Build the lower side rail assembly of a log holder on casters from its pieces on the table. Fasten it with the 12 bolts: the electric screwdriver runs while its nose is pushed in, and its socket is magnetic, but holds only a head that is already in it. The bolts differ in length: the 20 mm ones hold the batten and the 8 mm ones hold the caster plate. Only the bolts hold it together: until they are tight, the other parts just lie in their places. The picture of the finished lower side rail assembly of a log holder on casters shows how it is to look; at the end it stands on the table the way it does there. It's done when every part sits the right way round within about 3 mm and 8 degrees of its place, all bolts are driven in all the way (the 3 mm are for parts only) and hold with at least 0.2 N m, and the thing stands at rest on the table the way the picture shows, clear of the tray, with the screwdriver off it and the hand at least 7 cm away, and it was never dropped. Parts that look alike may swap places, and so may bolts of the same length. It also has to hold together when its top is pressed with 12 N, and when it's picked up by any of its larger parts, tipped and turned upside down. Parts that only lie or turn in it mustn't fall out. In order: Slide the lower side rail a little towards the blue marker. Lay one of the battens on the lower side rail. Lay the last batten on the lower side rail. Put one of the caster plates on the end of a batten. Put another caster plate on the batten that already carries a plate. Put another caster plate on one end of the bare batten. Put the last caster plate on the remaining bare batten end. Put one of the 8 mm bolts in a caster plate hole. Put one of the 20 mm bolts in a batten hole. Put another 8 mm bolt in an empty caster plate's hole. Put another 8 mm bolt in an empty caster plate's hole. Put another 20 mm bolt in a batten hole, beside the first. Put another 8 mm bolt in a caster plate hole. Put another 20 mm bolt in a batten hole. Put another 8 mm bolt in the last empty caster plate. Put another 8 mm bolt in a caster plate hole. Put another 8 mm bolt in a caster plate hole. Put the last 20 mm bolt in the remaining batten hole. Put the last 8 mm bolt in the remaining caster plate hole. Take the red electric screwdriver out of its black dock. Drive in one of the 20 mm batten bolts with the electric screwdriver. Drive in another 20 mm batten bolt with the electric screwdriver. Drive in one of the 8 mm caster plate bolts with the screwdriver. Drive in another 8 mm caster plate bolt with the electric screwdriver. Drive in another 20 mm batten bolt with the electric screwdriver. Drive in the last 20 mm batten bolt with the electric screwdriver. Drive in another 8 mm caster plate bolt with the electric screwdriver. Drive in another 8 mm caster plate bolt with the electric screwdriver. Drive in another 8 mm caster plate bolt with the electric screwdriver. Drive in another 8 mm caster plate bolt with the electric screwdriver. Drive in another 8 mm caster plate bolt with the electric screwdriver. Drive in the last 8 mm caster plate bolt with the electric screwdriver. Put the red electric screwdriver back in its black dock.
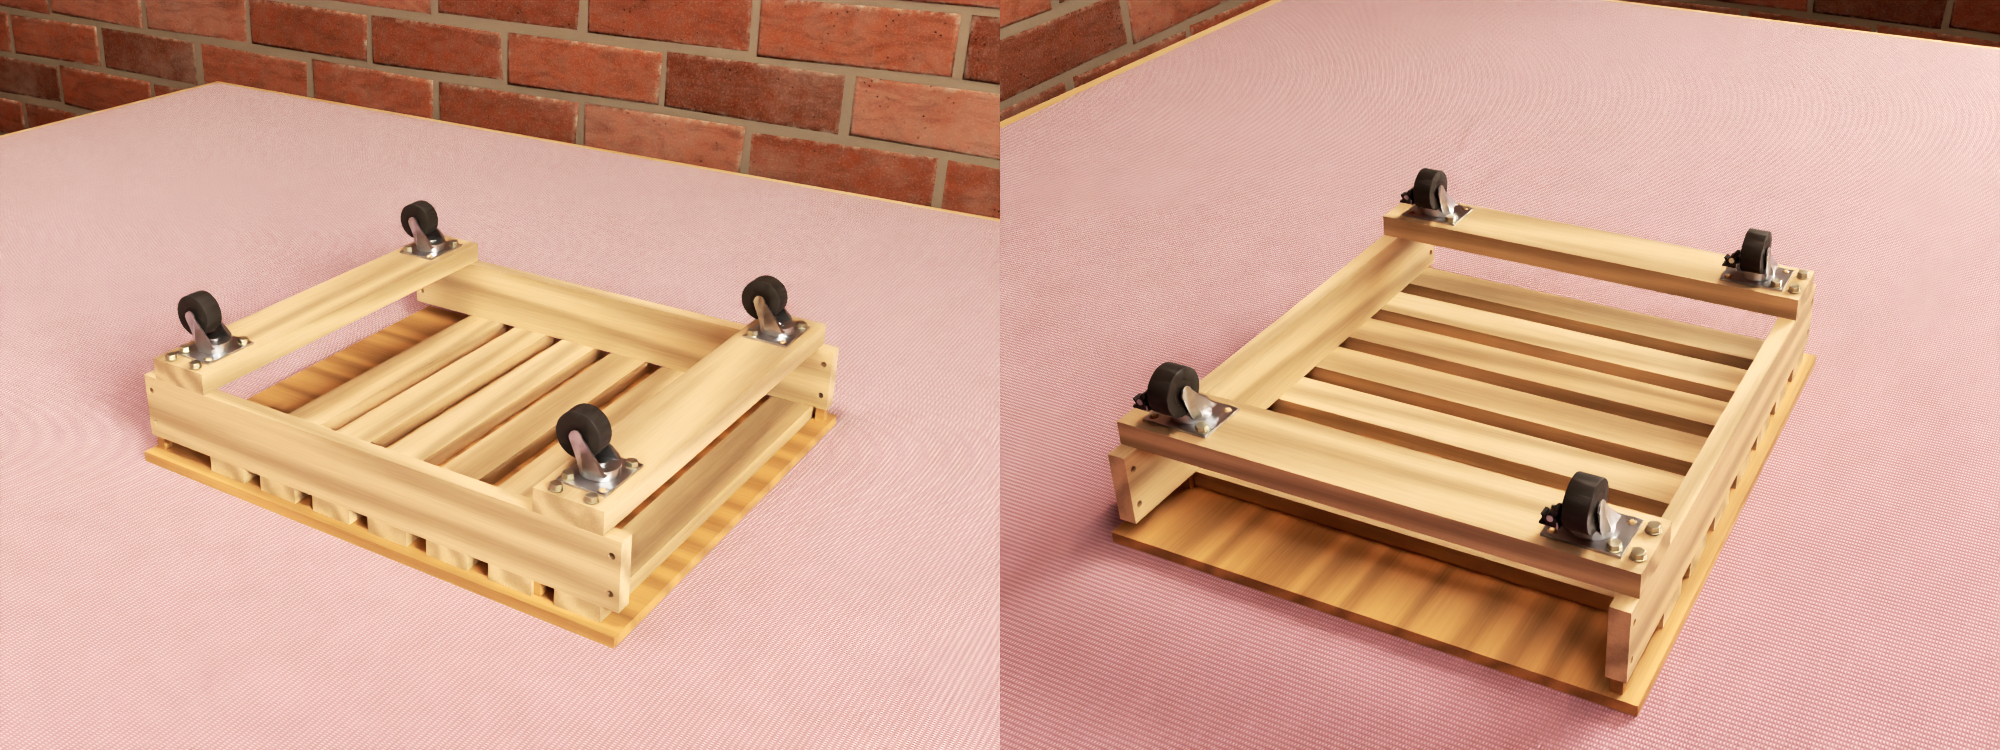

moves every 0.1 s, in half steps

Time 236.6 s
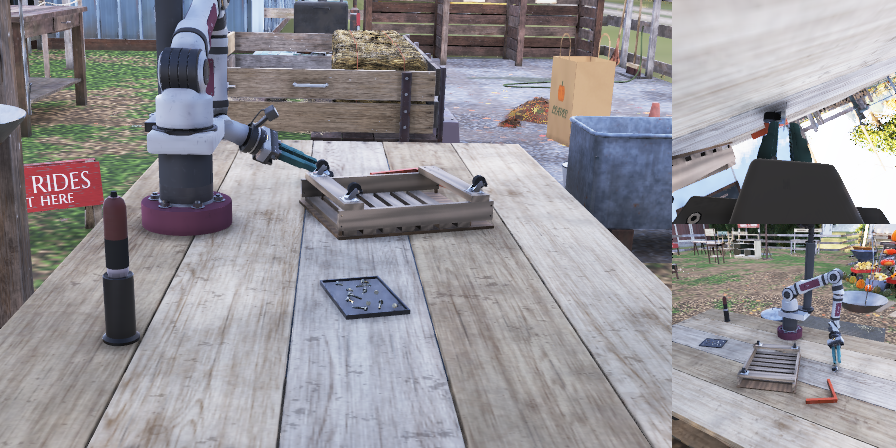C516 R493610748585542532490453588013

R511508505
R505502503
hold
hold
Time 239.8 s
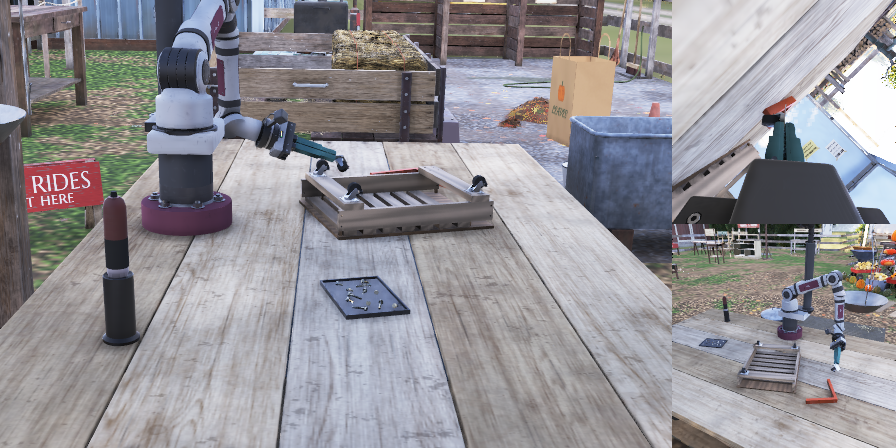C516 R505604748593532519515422561001

R539482488558544495500
R534484485556542494500
R529486481556542494500
R527488477557542492500
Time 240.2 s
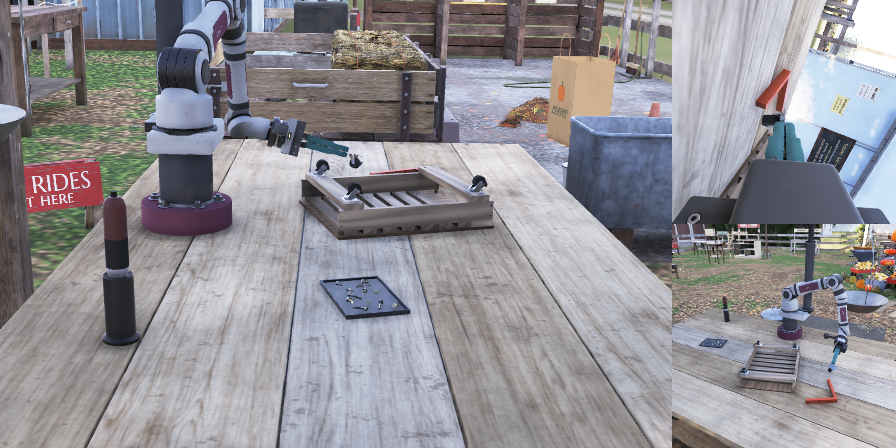C516 R512601745597524500524404516001

R526488475556542490500
R524490474557540488500
R520490474557540488500
R516490472556542485500
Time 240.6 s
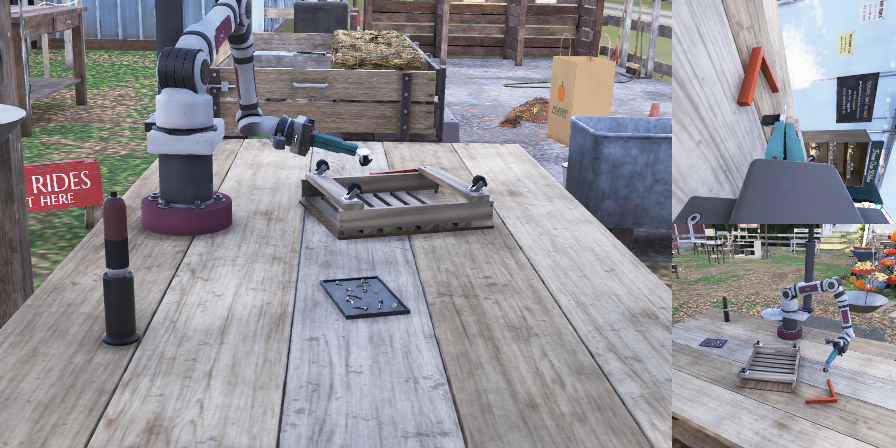C516 R516598739596521480514406468001

R511490472554542484500
R509492473553540484500
R504492473554540482500
R501496471554542480500
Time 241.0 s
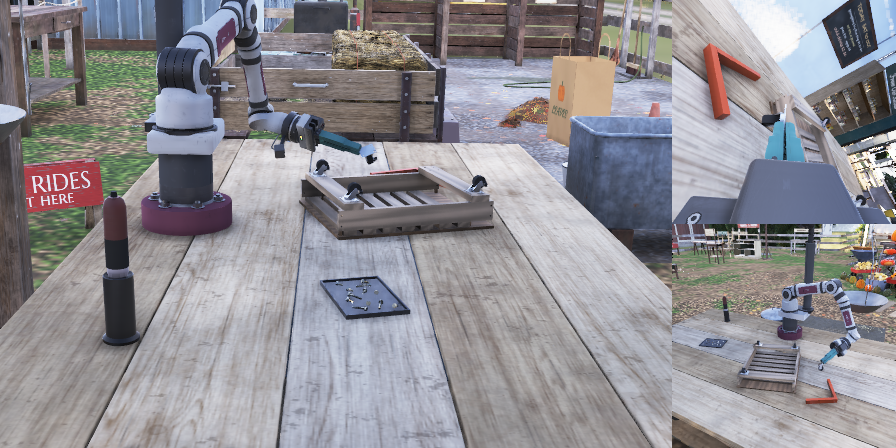C516 R518597733589522459487427433001

R498498472553544479500
R495500473551544478500
R492500476549544477500
R489500477548544475500
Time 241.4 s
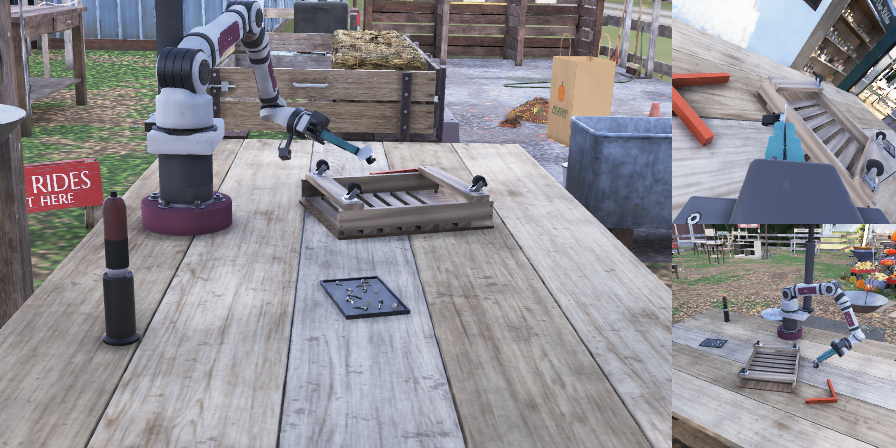C516 R516597728576527441453460421001

R486502480546546474500
R483504480546546474500
R481508484545548473500
R478508487543550472500
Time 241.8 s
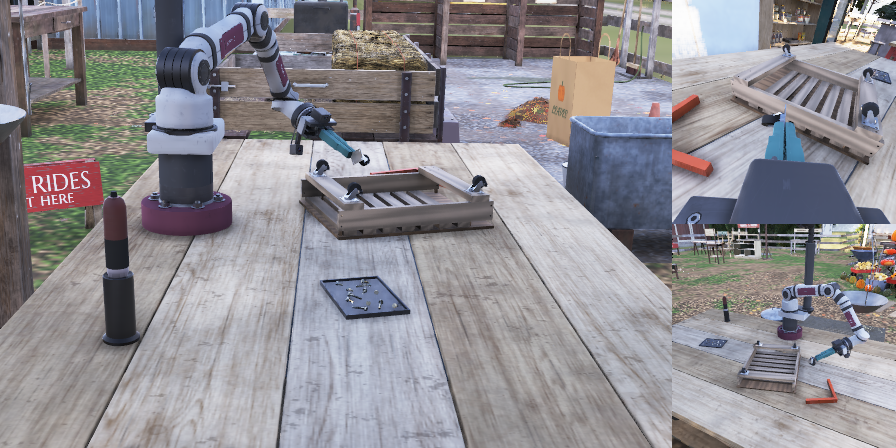C516 R512599724559536428423498436001

R476510490541550471500
R474512494538552472500
R472512497536552471500
R470512503535554470500
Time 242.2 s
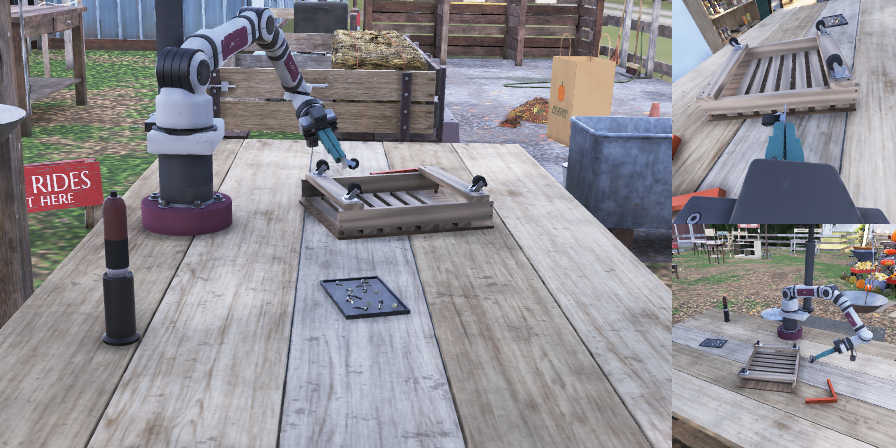C516 R506601723538547421408530474001

R466512510534556472500
R464514514531556473500
R466514515528556476500
R470520516522554477500
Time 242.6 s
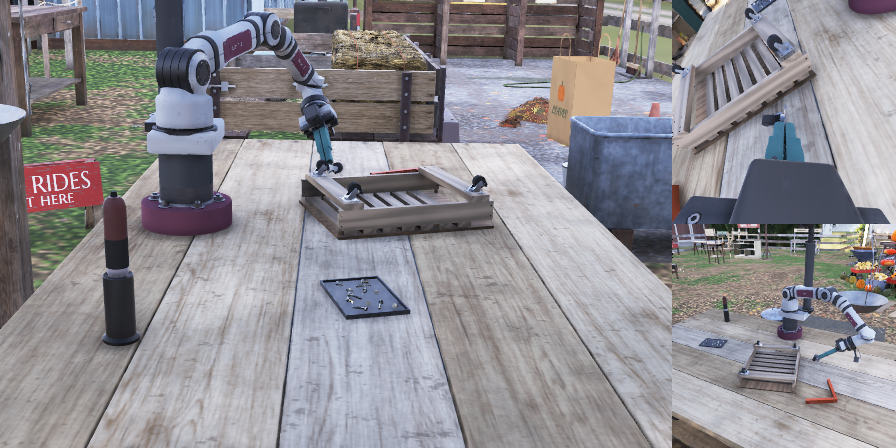C516 R499604726515560421415548521001

R472528520520550478500
R481532515514536485500
R490534511507518495500
R497524505
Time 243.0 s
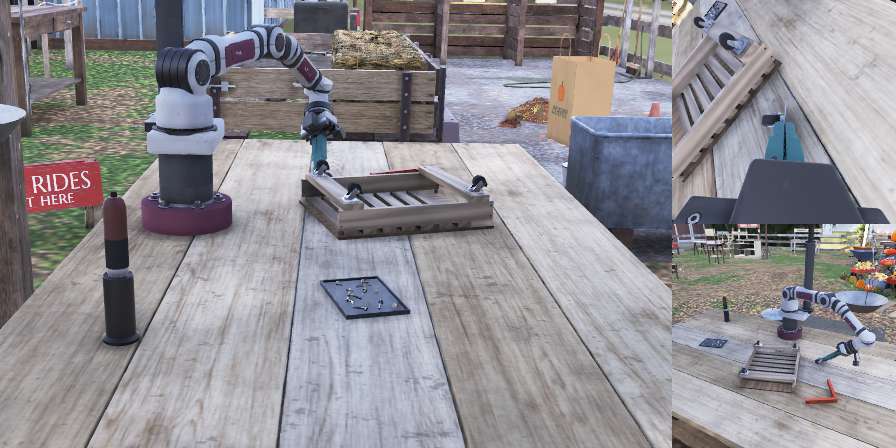C516 R495610729503565424426553542001

R499510502
R500502500
hold
R502500501501500498500
hold
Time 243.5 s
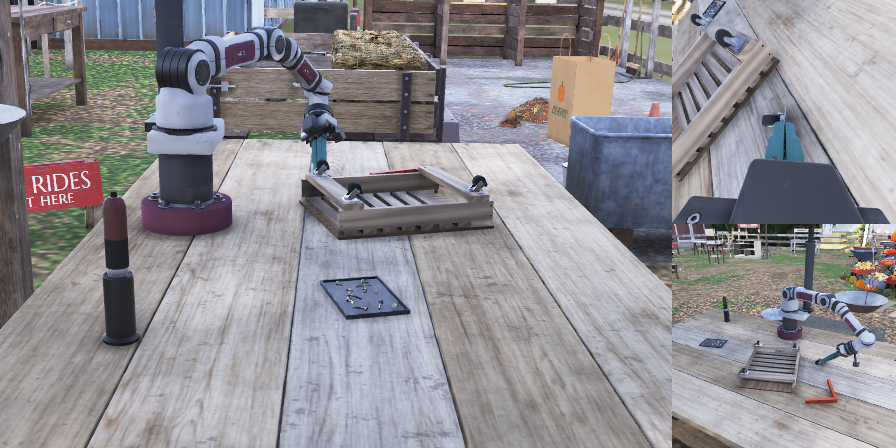C516 R495611729503565424426553542001

hold
hold
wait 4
R498504499
R498508499
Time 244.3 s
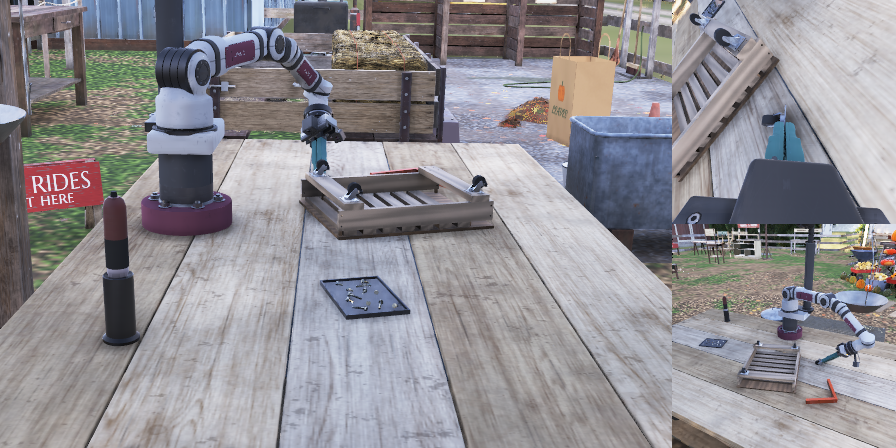C516 R495612729503565424427553542001

R501510498
R503508499
R500506500
hold
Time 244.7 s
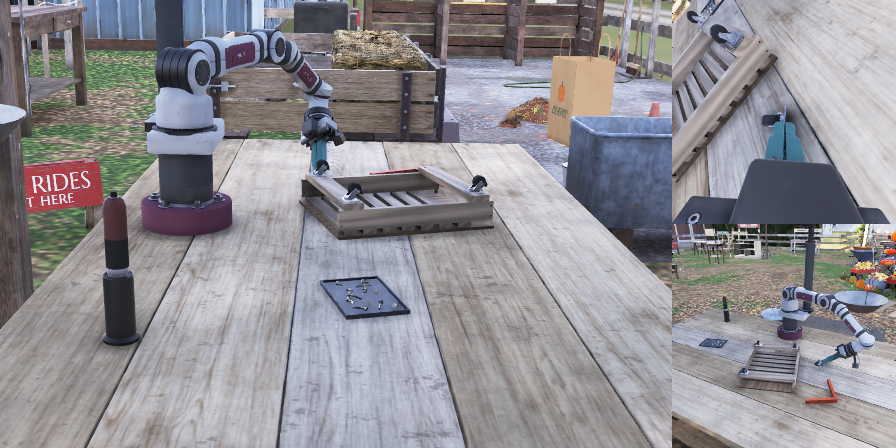C516 R495613729503565424427553543001

R500500500
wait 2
R500500500500500500514
R500500500500500500511
hold
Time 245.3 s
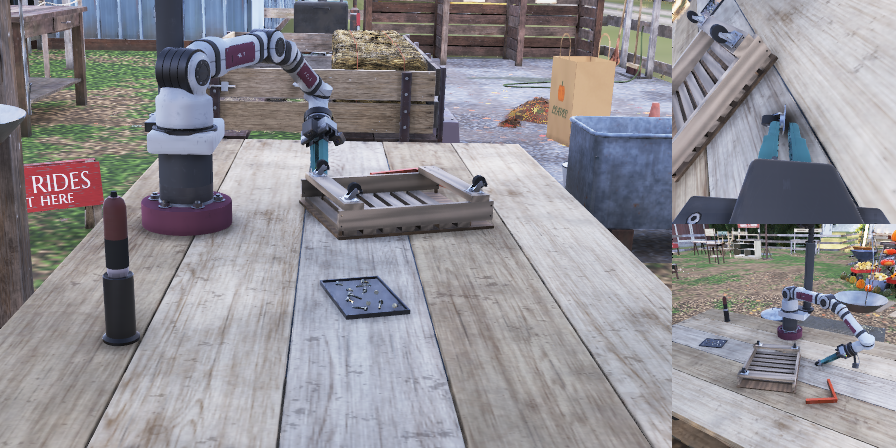C516 R495613729503565424427553542015

hold
hold
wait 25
R500496504
R501490512
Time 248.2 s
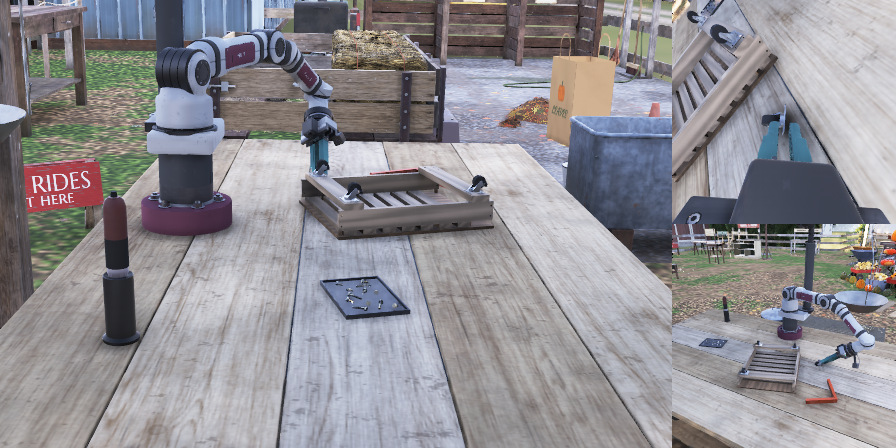C516 R495613729503565424426553542012

R502482514500496509500
R504478511503492526500
R507480499507486541511
R511486483512480553500
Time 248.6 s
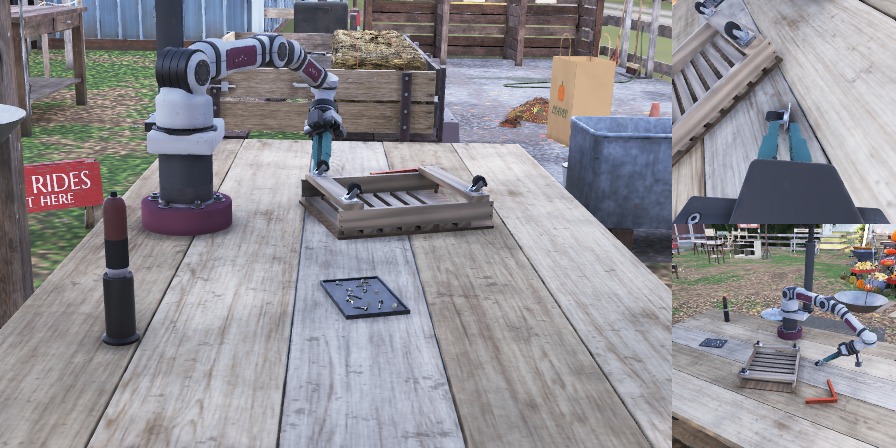C516 R496609732498567426419542540012

R511490474516478559500
R509492473519478561500
R507492477524476561500
R505490476529476559500
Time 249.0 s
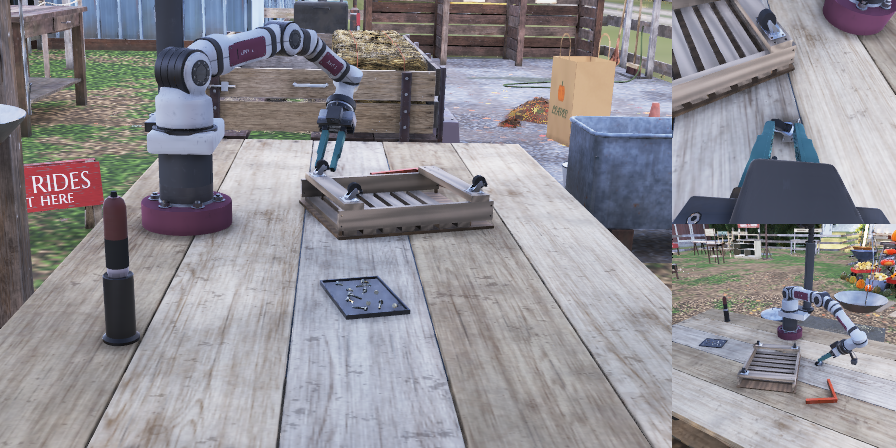C516 R498607726478572434403493525023

R503490475533476556500
R501492476539476553500
R501492480542478550500
R501492485546478547500
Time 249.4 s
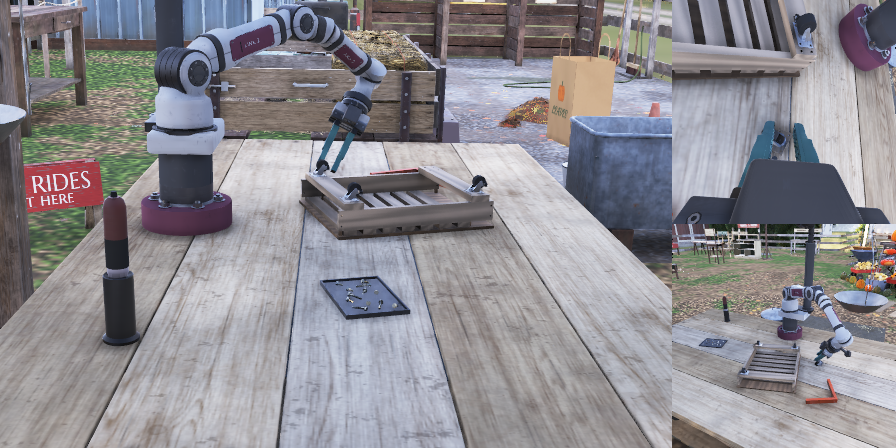C516 R499605722459576449412452500023

R500492487549478542500
R502492487553478537500
R503492490557478533500
R506492492561480526500
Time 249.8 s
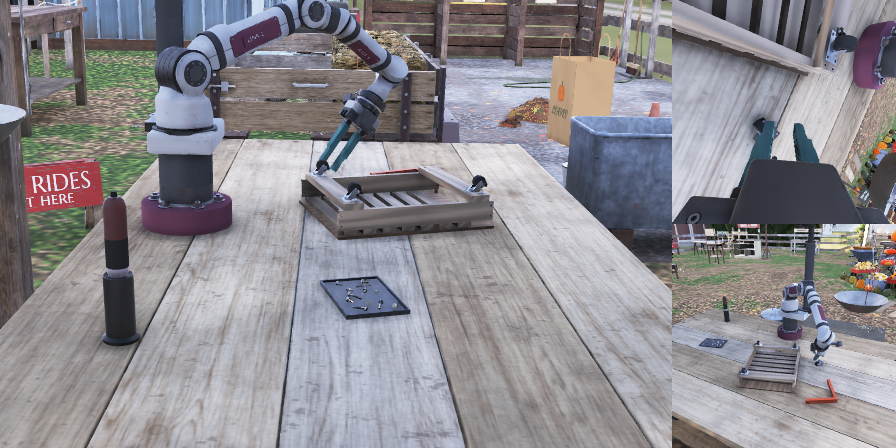C516 R499603719443578472432437463023

R509490495562480519500
R513488497564482514500
R516488499565482508500
R521488499567484500500
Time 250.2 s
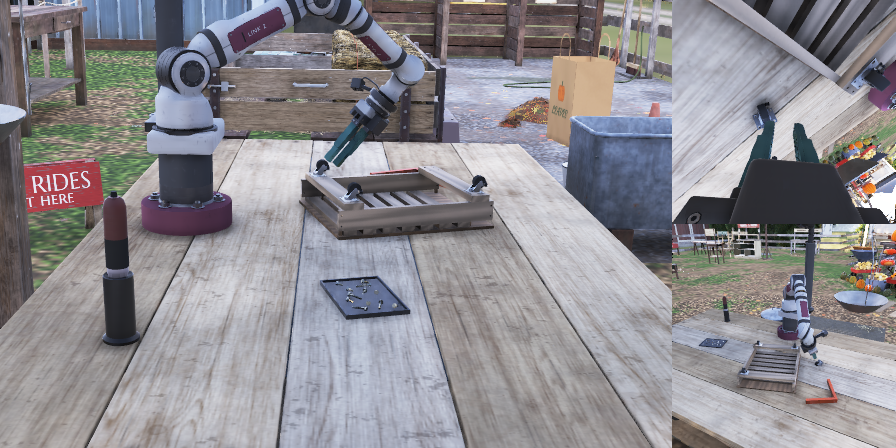C516 R501601718437578498444453432023

R525490499563486493500
R529496496560488487500
R521508499548492488500
R505528504526496493500
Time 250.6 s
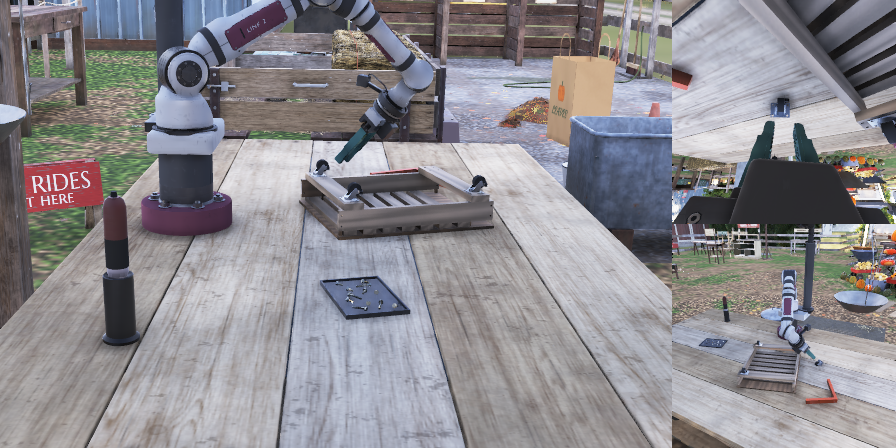C516 R507600718441575530451496413023

R490538511508498497500
R483534512
R485522508
hold
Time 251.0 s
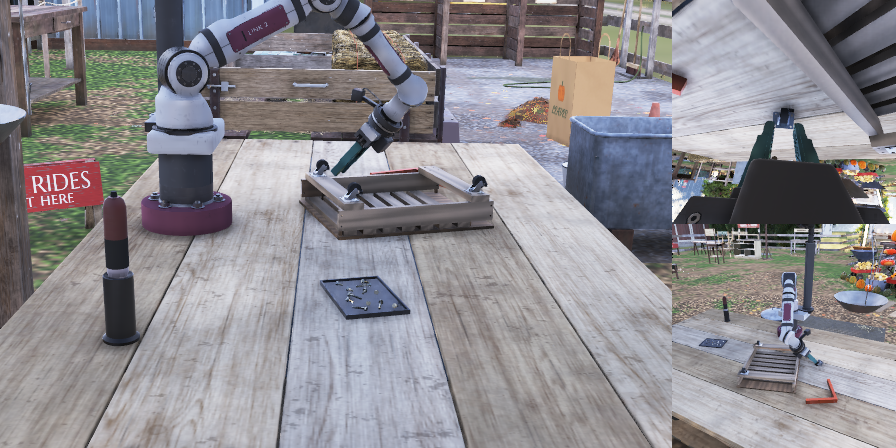C516 R504607720441574532451500413023

R497502501
hold
hold
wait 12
R499502502
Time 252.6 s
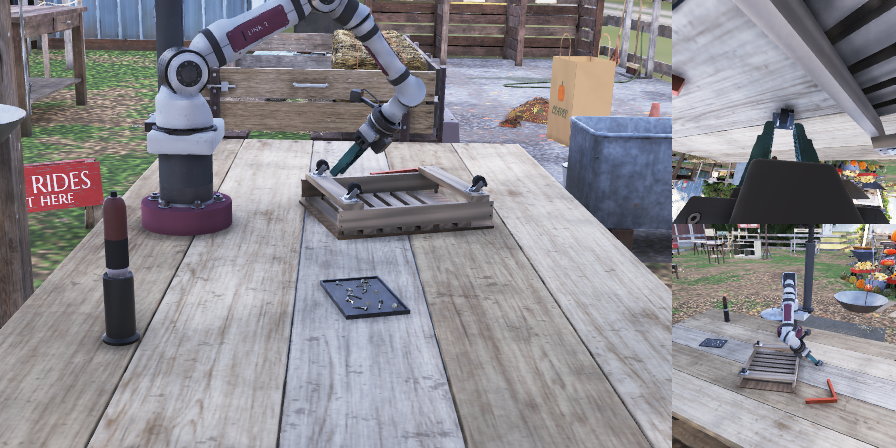C516 R504607721442575532451499413023

R494510504
R488516507
R485520508
R485522508
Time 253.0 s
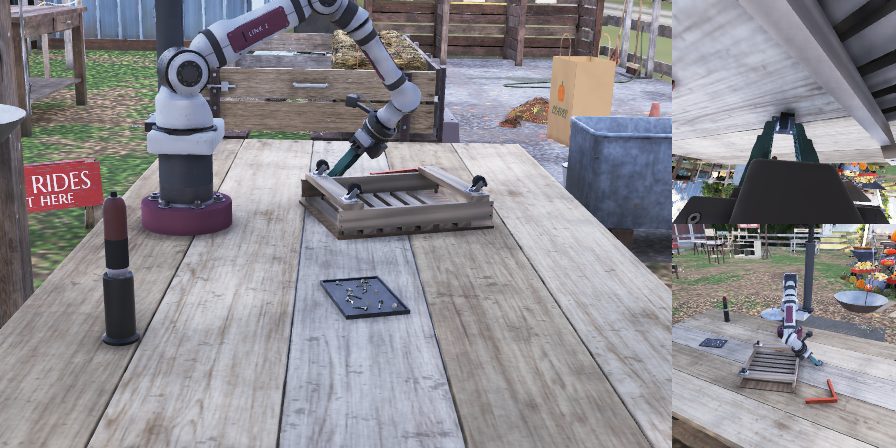C516 R501611722442575532451499413023

R486518506
R488514505
hold
hold
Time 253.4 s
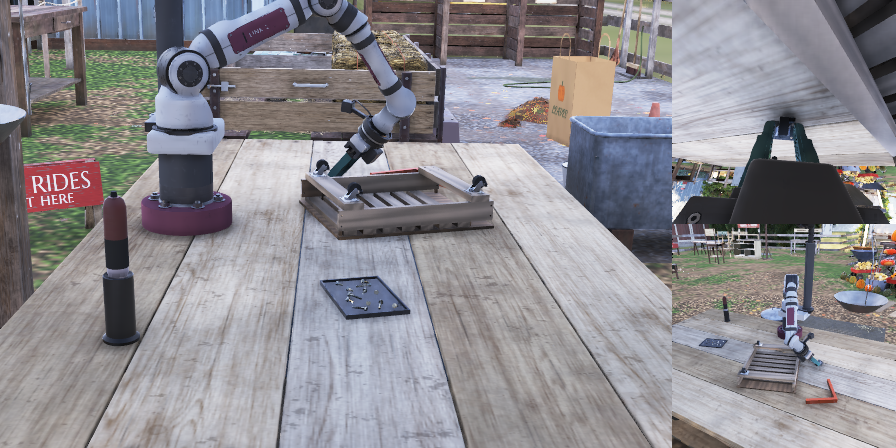C516 R499613723442575532451499413023

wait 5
R500500500500500500483
hold
hold
hold
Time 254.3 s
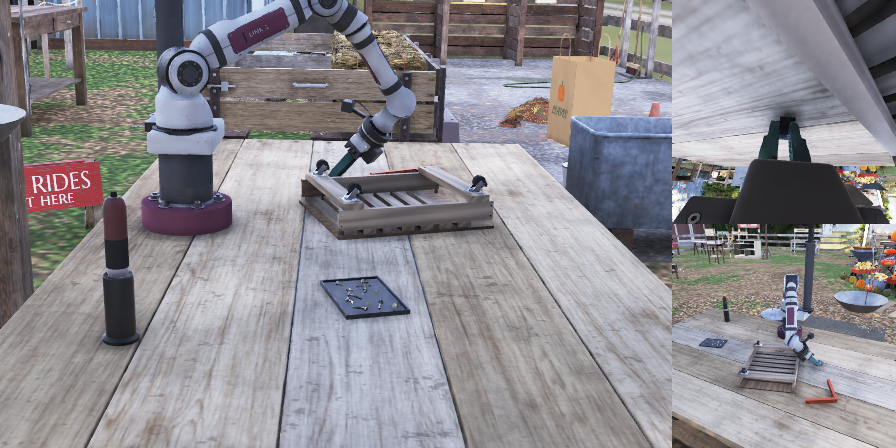C516 R500613723442575532451499413011

hold
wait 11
R500494500501500498500
R504482500
R517466493500494491500
